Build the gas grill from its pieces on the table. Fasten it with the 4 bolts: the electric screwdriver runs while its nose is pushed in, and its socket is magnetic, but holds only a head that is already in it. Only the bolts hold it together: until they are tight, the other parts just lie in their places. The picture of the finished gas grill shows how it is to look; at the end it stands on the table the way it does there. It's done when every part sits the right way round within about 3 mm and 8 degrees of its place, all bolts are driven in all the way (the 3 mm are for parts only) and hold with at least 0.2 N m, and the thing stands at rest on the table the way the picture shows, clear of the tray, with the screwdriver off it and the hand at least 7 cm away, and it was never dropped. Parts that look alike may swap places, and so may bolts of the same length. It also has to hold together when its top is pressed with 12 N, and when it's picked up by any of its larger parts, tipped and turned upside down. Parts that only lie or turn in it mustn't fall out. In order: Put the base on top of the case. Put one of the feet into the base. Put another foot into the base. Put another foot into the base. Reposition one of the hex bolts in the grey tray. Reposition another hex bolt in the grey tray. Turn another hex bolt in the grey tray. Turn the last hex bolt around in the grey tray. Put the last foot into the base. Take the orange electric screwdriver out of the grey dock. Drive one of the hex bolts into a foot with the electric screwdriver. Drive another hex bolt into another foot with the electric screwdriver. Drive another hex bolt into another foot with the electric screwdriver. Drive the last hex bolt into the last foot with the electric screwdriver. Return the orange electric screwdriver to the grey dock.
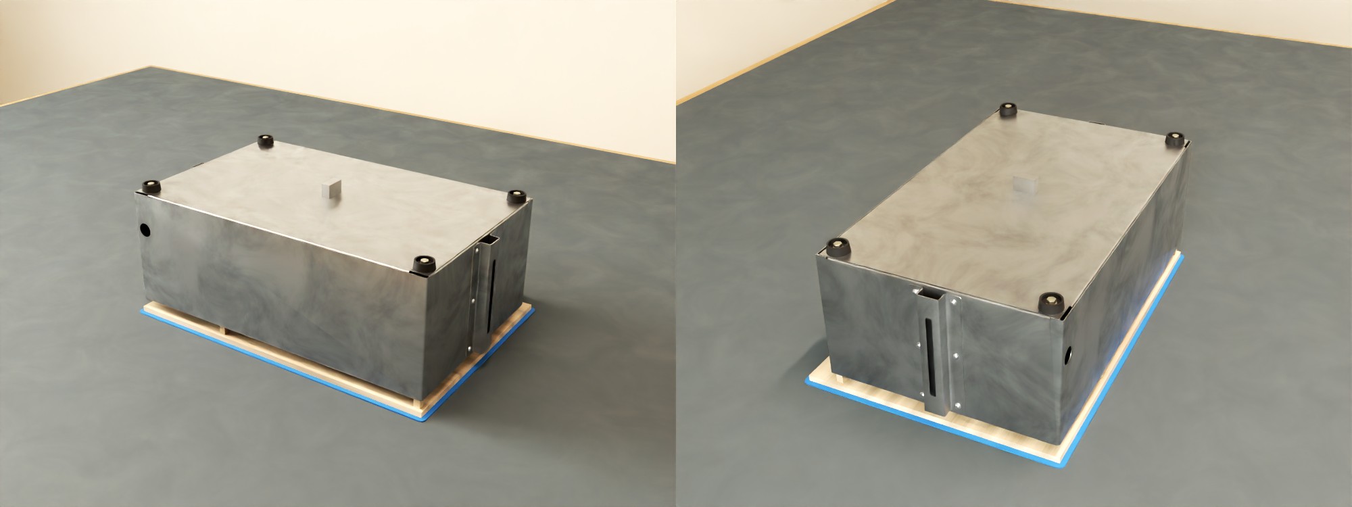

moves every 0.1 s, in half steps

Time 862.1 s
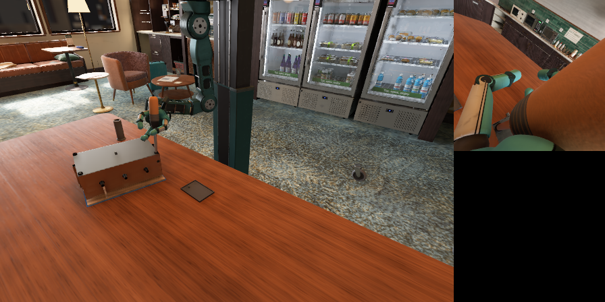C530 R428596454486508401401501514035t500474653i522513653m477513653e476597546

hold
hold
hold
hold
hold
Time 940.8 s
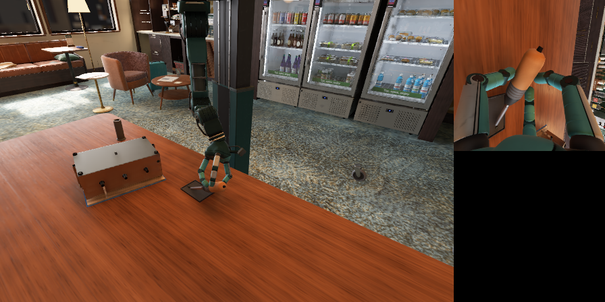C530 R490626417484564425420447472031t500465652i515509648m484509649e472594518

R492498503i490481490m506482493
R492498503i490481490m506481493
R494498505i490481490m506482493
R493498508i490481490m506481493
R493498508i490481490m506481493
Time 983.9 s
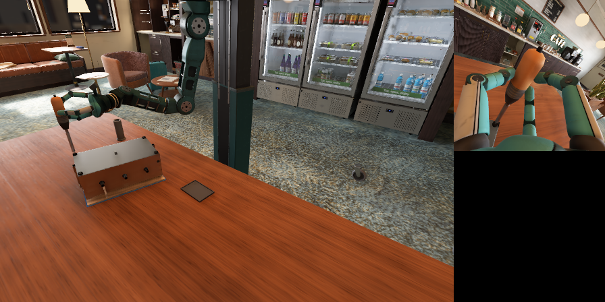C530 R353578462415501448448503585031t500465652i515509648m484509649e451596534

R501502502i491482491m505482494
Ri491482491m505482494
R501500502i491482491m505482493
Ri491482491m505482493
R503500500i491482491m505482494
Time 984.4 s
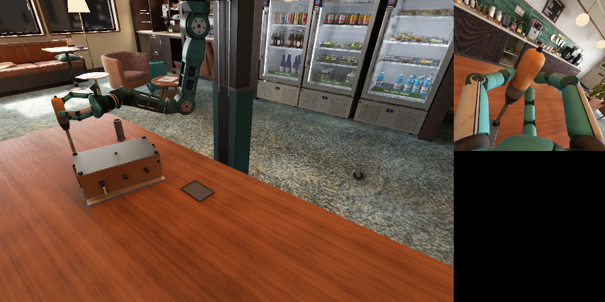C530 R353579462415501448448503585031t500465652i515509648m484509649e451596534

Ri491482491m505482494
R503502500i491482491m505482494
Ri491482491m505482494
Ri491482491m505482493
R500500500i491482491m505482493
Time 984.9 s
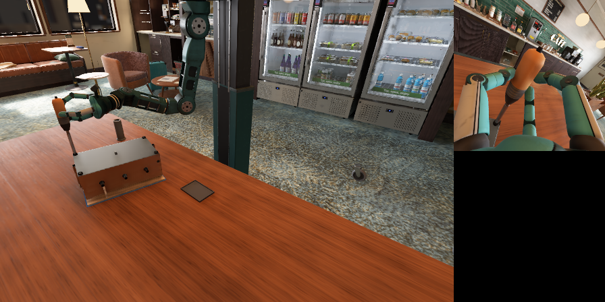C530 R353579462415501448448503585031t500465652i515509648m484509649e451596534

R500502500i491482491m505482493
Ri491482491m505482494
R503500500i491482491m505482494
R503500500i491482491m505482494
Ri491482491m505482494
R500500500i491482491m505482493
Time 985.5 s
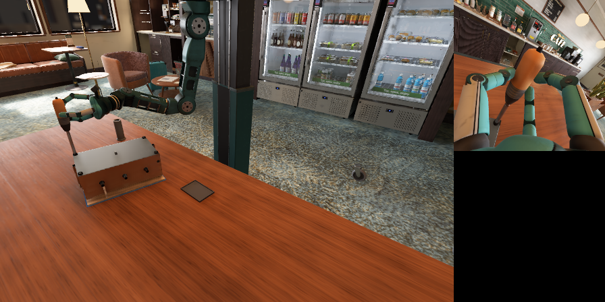C530 R353580462415501448448503585031t500465652i515509648m484509649e452596534

Ri491482491m505482493
Ri491482491m505482494
Ri491482491m505482494
Ri491482491m505482494
Ri491482491m505482494
Ri491482491m505482494
Ri491482491m505482494
Ri491482491m505482494
Ri491482491m505482494
Ri491482491m505482494
Ri491482491m505482494
Ri491482491m505482493
Ri491482491m505482493
Ri491482491m505482494
Ri491482491m505482494
Ri491482491m505482494
Ri491482491m505482494
Ri491482491m505482494
Ri491482491m505482493
Ri491482491m505482493
Ri491482491m505482494
Ri491482491m505482494
Ri491482491m505482494
Ri491482491m505482494
Ri491482491m505482493
Ri491482491m505482493
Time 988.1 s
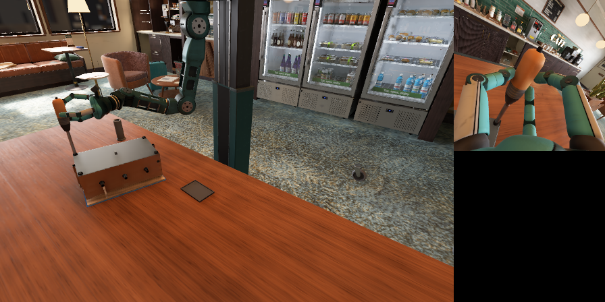C530 R353580462415501448448503585031t500465652i515509648m484509649e451596534

Ri491482491m505482494
Ri491482491m505482494
Ri491482491m505482494
Ri491482491m505482494
Ri491482491m505482494
Ri491482491m505482493
Ri491482491m505482493
Ri491482491m505482494
Ri491482491m505482494
Ri491482491m505482494
Ri491482491m505482494
Ri491482491m505482494
Ri491482491m505482493
Ri491482491m505482493
Ri491482491m505482494
Ri491482491m505482494
Ri491482491m505482494
Ri491482491m505482494
Ri491482491m505482494
Ri491482491m505482493
Ri491482491m505482493
Ri491482491m505482494
Ri491482491m505482494
Ri491482491m505482494
Ri491482491m505482494
Ri491482491m505482494
Ri491482491m505482494
Ri491482491m505482493
Ri491482491m505482493
Ri491482491m505482494
Ri491482491m505482494
Ri491482491m505482494
Ri491482491m505482494
Ri491482491m505482494
Ri491482491m505482494
Ri491482491m505482494
Ri491482491m504482493
Ri491482491m504482493
Ri491482491m505482494
Ri490482491m505482494
Ri490482491m505482494
Ri490482491m505482494
Ri490482491m505482494
Ri490482491m505482494
Ri491482491m504482494
Ri491482491m504482494
Ri491483491m504482494
Ri491483491m504482494
Ri491483491m504482494
Ri491483491m504482494
Ri491483491m504482494
Ri491483491m504482494
Ri491483491m504482494
Ri491483491m504482494
Ri491483491m504482494
Ri491483491m504482494
Ri491483491m504482494
Ri491483491m504482494
Ri491483491m504482494
Ri491483491m504482494
Ri491483491m504482494
Ri491483491m504482494
R500504500i491483491m504482494
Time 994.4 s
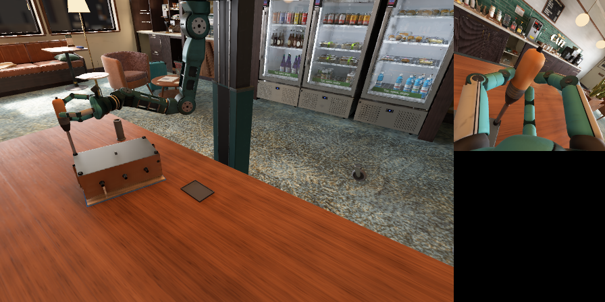C530 R353580462415501448448503585031t500465652i515509648m484509649e451596534

R500506500i491483491m504482494
R500508500499498498500i491483491m504482494
R500508500i491482491m504482494
R500508500i491483491m504482494
R501508502i491482491m504482494
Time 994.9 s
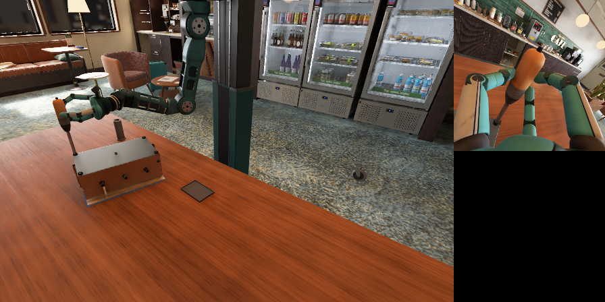C530 R353580462415500447447503585031t500465652i515509648m484509649e451596534

R501510502i490482491m504482494
Ri490482491m504482494
R497508500i491483491m504482494
Ri491483491m504482494
R498510497i490483491m504482494
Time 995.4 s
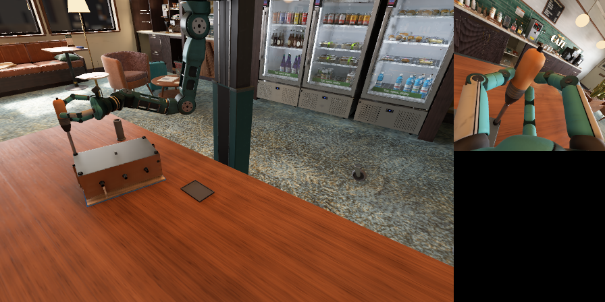C530 R353581462415500447447503585031t500465652i515509648m484509649e451596534

Ri490482491m504482494
R499508496i490482491m504482494
R501510494i490482491m504482494
R502510496i490483491m504482494
R505510496i491483491m504482494
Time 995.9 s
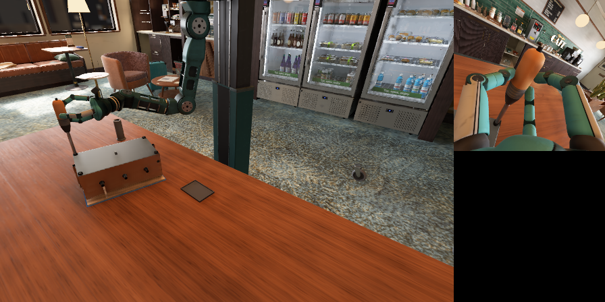C530 R353581462415500447447503585031t500465652i515509648m484509649e451596534

Ri491483491m504483494
R504510499i491483491m504483494
R503510500500500497500t501532486i491483491m504483494
R503510500i491483491m504483494
R501510502i491483491m504483494
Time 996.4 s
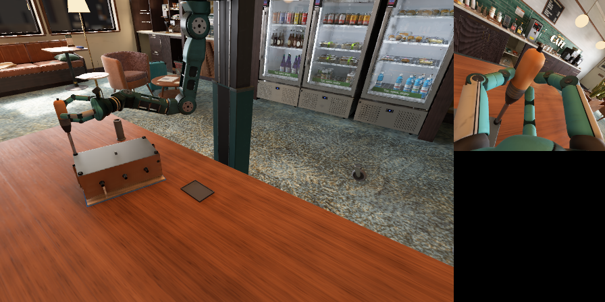C530 R354581462415500448448503585031t500465652i515509648m484509649e452596534

R498512501i491483491m504483494
Rt501533486i491483491m504483494
R498510497i491483491m504482494
Ri491483491m504482494
Ri491483491m504482494
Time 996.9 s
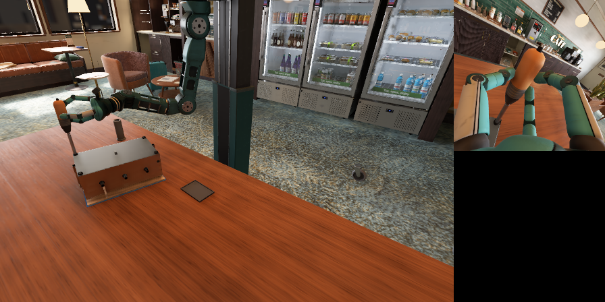C530 R353581462415500447448503585031t500465652i515509648m484509649e452596534

R500512497i491483491m504482494
Ri491483491m504482494
Ri491483491m504483494
Ri491483491m504483494
Ri491483491m504483494
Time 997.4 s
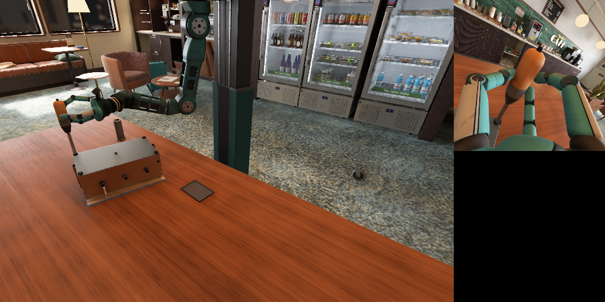C530 R353582462415500448448503585031t500465652i515509648m484509649e452596534

Ri491483491m504482494
Ri491483490m504482494
R500512500i491483490m504482494
Ri491483490m504482494
Rt501533485i490482491m504482494
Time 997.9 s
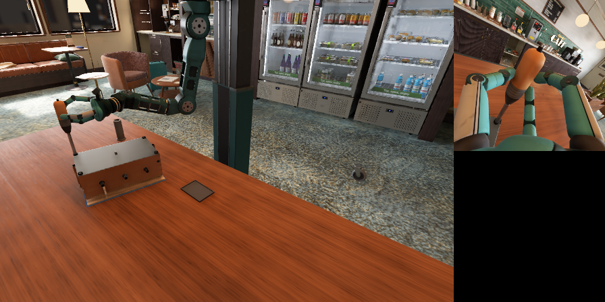C530 R353582462415500447447503585031t500465652i515509648m484509649e452596534

Ri490482490m504482494
Rt501534485i490482490m504482494
Ri490482490m504482494
R500512497i490482490m504482494
Ri490482490m504482494
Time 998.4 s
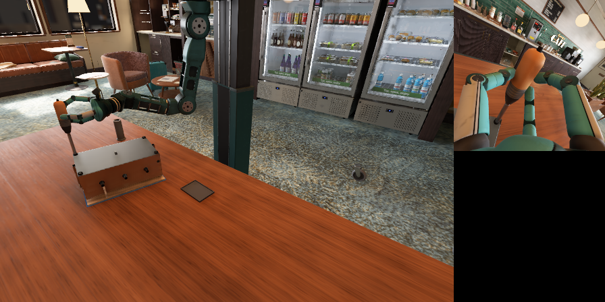C530 R353582462415500447447503585031t500465652i515509648m484509649e452596534

Ri490482490m504482494
Ri490482490m504482493
Ri490482490m504482493
Rt501533485i490482490m504482493
Ri490482490m504482493
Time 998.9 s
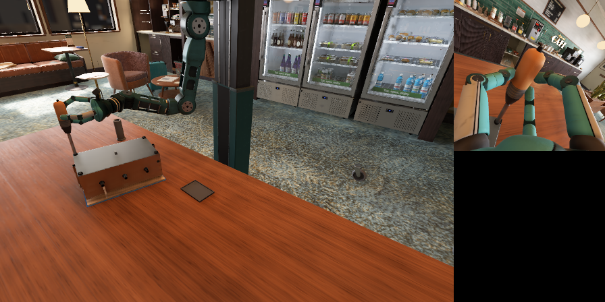C530 R353582462415500447447503585031t500465652i515509648m484509649e452596534

Ri490482490m504482493
R500512500t501534485i489482490m505481493
Rt501535484i488481489m506481492
Ri488481489m506481492
Ri488481489m506481492
Ri488481489m506481492
Ri488481489m506480492
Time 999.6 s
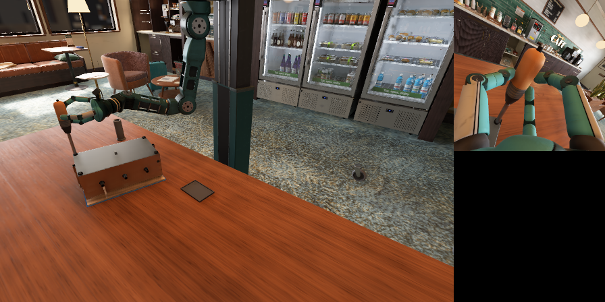C530 R353582462415500447447503585031t500465652i515509648m484509649e452596534

Ri488481489m506480492
Ri488481489m506480492
Ri488481489m506480492
Ri488481489m506480492
Ri488481489m506480492
Ri488481489m506480492
Ri488481489m506480492
Ri488481489m506480492
R502506499i488481488m506480492
R500498500i488481488m506480492
R500490500i488481489m506480492
R499482498i488481489m506480492
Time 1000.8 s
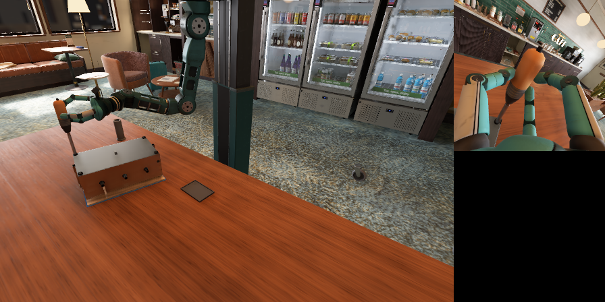C530 R353581462415501447447503585031t500465652i515509648m484509649e452596534

R500468500i488481489m506480492
R501452502i488481489m506480492
R501458502i488481489m506480492
R501466502i488481489m506480492
R500480500i488481489m506480492
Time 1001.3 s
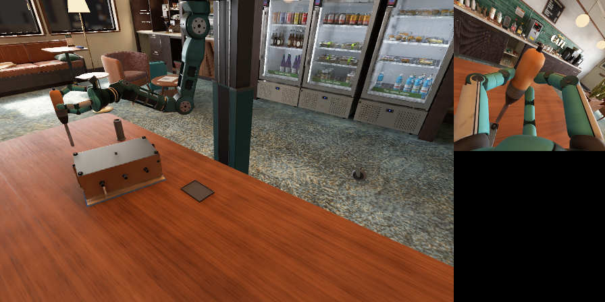C530 R353572462415501447447503585031t500465652i515509648m484509649e449595533

Ri488481489m506480492
Ri488481489m506480492
Ri489481489m506480492
Ri489481489m506480492
Ri489481489m506480492
Ri488481489m506480492
Ri488481489m506480492
Ri488481489m506480492
Ri489481489m506480492
Ri489481489m506480492
Ri489481489m506480492
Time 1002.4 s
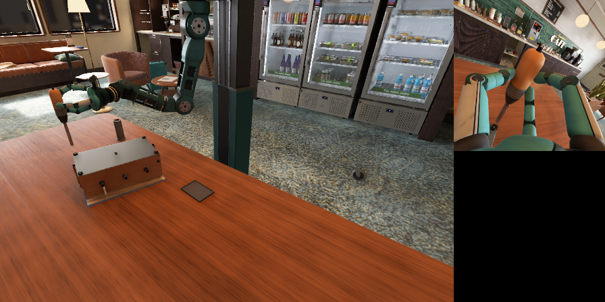C530 R353571462415501447447503585031t500465652i515509648m484509649e449595533

Ri489481489m506480492
Ri488481489m506480492
Ri489481489m506480492
Ri489481489m506480492
Ri489481489m506480492
Ri489481489m506480492
Ri489481489m507480492
Ri489481489m507480492
Ri489481489m507480492
Ri489481489m507480492
Ri489481489m507480492
Ri489481489m507480492
Ri489481489m507480492
Ri489481489m507480492
Ri489481489m507480492
Ri489481489m507480492
Ri489481489m507480492
Ri489481489m507480491
Ri489481489m507480491
Ri489481489m507480491
Ri489481489m507480492
Ri489481489m507480492
Ri489481489m507480492
Ri489481489m507480491
Ri489481489m507480491
Ri489481489m507480491
Ri489481489m507480492
Ri489481489m507480492
Ri489481489m507480492
Ri489481489m507480491
Ri489481489m507480491
Ri489481489m507480491
Ri489481489m507480491
Ri489481489m507480492
Ri489481489m507480492
Ri489481489m507480491
Ri489481489m507480491
Ri489481489m507480491
Ri489481489m507480491
Ri489481489m507480491
Ri489481489m507480492
Ri489481489m507480492
Ri489481489m507480491
Ri489481489m507480491
Ri489481489m507480491
Ri489481489m507480491
Ri489481489m507480492
Ri489481489m507480492
Ri489481489m507480491
Ri489481489m507480491
Ri489481489m507480491
Ri489481489m507480491
Ri489481489m507480491
Ri489481489m507480491
Ri489481489m507480492
Ri489481489m507480492
Ri489481489m507480491
Ri489481489m507480491
Ri489481489m507480491
Ri489481489m507480491
Ri489481489m507480491
Ri489481489m507480491
Ri489481489m507480491
Ri489481489m507480492
Ri488481489m507480492
Ri489481489m507480491
Ri489481489m507480491
Ri489481489m507480491
Ri489481489m507480491
Ri489481489m507480491
Ri489481489m507480491
Ri488481489m507480492
Ri488481489m507480492
Ri489481489m507480491
R501498507i489481489m507480491
R501498517498502501500i489481489m507480491
R503498536498504501500i489481489m507480492
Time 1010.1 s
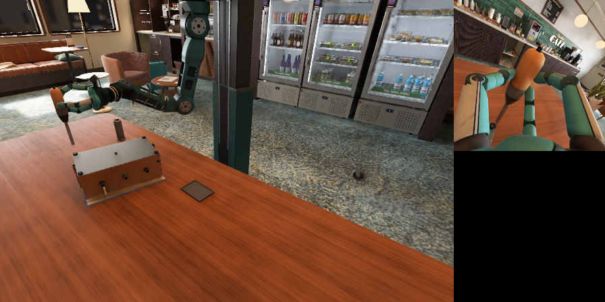C530 R353571464414501448448503586031t500465652i515509648m484509649e450595534

R504498560500506500500i489481489m507480492
R505498577500508500500i489481489m507480491
R504498589500508500500i489481489m507480491
R503498594500510500500i489481489m507480491
R503498594500510500500i489481489m507480492
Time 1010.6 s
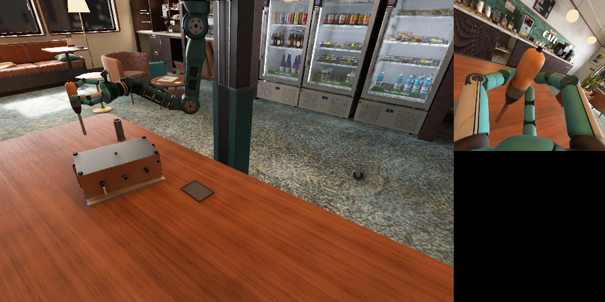C530 R354571488411501455455503589031t500465652i515509648m484509649e457597539

R502498593499510498500i488481489m507480492
R503496594499512498500i488481489m507480492
R505498596500512500500i489481489m507480492
R506500595500512500500i489481489m507480492
R508500593500512500500i489481489m507480492
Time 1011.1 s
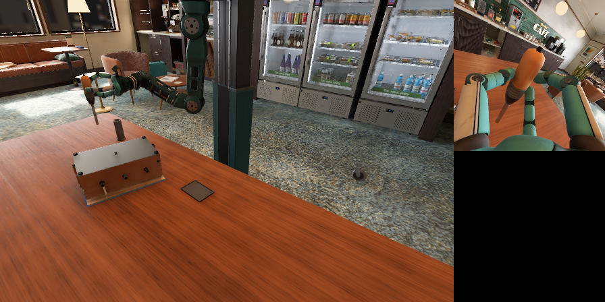C530 R355571514407502464464503593031t500465652i515508648m484509649e462597542

R509500595500512500500i489481489m507480492
R509498595500512500500i489481489m507480492
R509496595500512500500i489481489m507480492
R506496595500514500500i489481489m507480492
R506498595500514500500i489481489m507480492
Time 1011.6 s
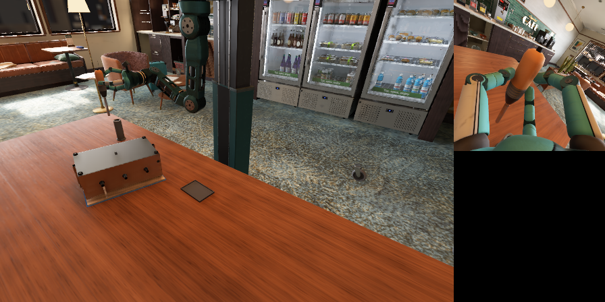C530 R357571540403502474474503597030t500465652i515508648m484509649e462597544

R506506585500512500500i489481489m507480492
R504520566499508498500i489481489m507480492
R502526542499506498500i489481489m507480492
R501526517i489481489m507480492
R502520503i489481489m507480492
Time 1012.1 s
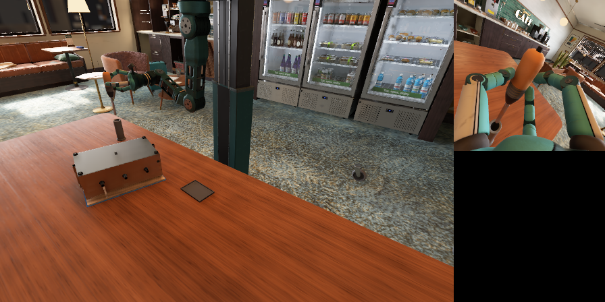C530 R358577553402502480480504598030t500465652i515508648m484509649e462597546

R502508499i489481489m507480492
Ri489481489m507480492
Ri489481489m507480492
Ri489481489m507480492
Ri489481489m507480492
Ri489481489m507480492
Ri489481489m507480492
Ri489481489m507480492
Ri489481489m507480492
Ri489481489m507480492
Ri489481489m507480492
Ri489481489m507480492
Ri489481489m507480492
Ri489481489m507480492
Ri489481489m507480492
Ri489481489m507480492
Ri489481489m507480492
Ri489481489m507480492
Ri489481489m507480492
Ri489481489m507480492
Ri489481489m507480492
Ri489481489m507480492
Ri489481489m507480492
Ri489481489m507480492
Ri489481489m507480492
Ri489481489m506480492
Ri489481489m506480492
Ri489481489m507480492
Ri489481489m507480492
Ri489481489m507480492
Ri489481489m507480492
Ri489481489m507480492
Ri489481489m507480492
Ri489481489m507480492
Ri489481489m507480492
Ri489481489m507480492
Ri489481489m506480492
Ri489481489m506480492
Ri489481489m507480492
Ri489481489m507480492
Ri489481489m507480492
Ri489481489m507480492
Ri489481489m507480492
R500500500i489481489m507480492
R500506500i489481489m507480492
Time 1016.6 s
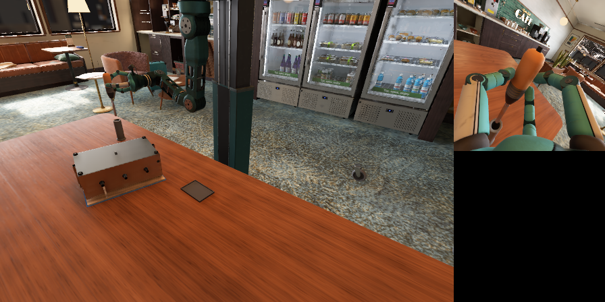C530 R358577553402502480480503598030t500465652i515508648m484509649e462597545

R500512500501500502500i489481489m506480492
R500524500i489481489m506480492
R500534500i489481489m507480492
R500542500i489481489m507480492
R502548499i489481489m507480492
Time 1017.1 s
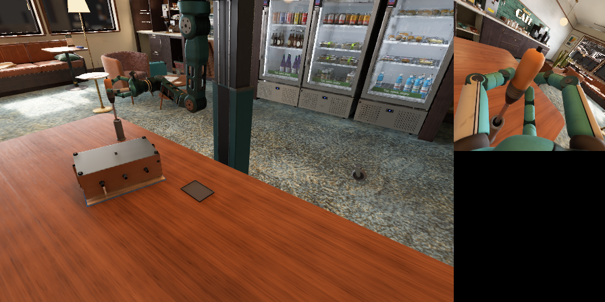C530 R358585553402502480480503598030t500465652i515508648m484509649e464597544

R502550499i489481489m507480492
R500550500i489481489m507480492
R500552500i489481489m506480492
R500552500i489481489m506480492
R500542500i489481489m506480492
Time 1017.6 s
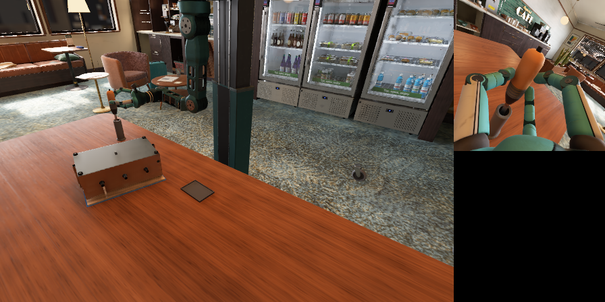C530 R358600553402502480480503598030t500465652i515508648m484509649e465598544

R502530499i489481489m506480492
R502516499i489481489m507480492
Ri489481489m507480492
Ri489481489m506480492
Ri489481489m506480492
Ri489481489m506480492
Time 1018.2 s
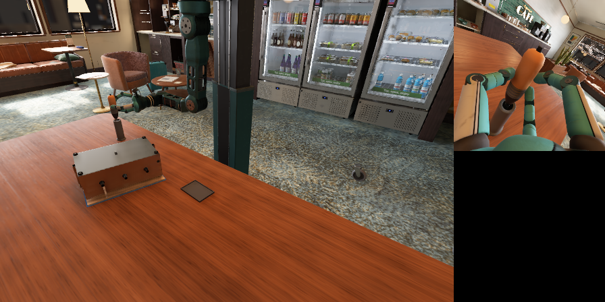C530 R358604553402502480480503598030t500465652i515508648m484509649e464598544

Ri489481489m506480492
Ri489481489m507480492
Ri489481489m507480492
Ri489481489m506480492
R500500500i489481489m506480492
Ri489481489m506480492
R501502502i489481489m506480492
R501508502i489481489m506480492
R501510502i489481489m506480492
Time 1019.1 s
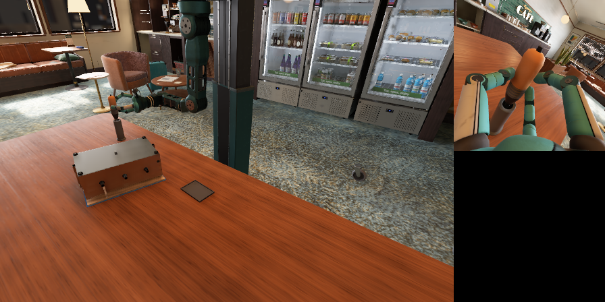C530 R358606553402502480480503598030t500465652i515508648m484509649e464598544

R500510500i489481489m507480492
R500508500i489481489m507480492
R500510500i489481489m506480492
R500510500i489481489m506480492
R500508500i489481489m506480492
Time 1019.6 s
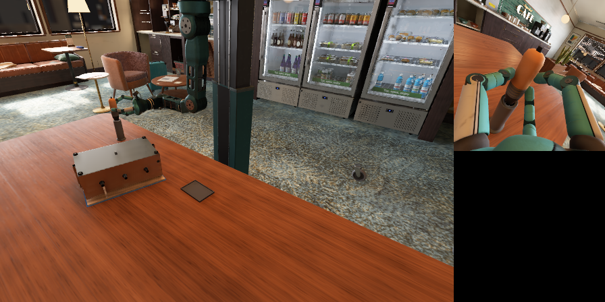C530 R358609553402502480480503598030t500465652i515508648m484509648e464597544

R500510500i489481489m506480492
R500510500i489481489m507480492
R500498500i488480489m507480492
R499494498i488480488m507480492
Ri488480489m507480492
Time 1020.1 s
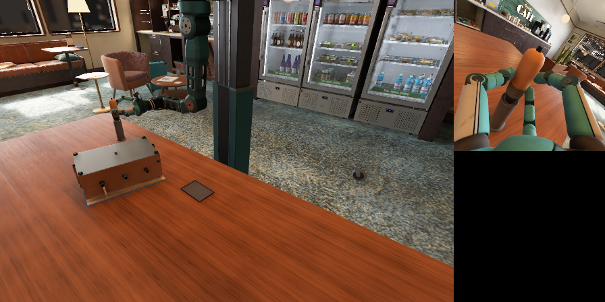C530 R358610553402502480480503598030t500465652i515508648m484509648e464597544

Ri488480489m507480492
Ri488480488m507480492
Ri488480488m507480492
Ri488480488m507480492
Ri489481488m506480492
Ri489481488m506480492
Ri489481488m506480492
Ri489481488m506480492
Ri489481488m506480492
R500500500500500500500t500530488i490484491m506483494
Rt500513496i495494497m503494498
Rt500499500i501500500m499500500
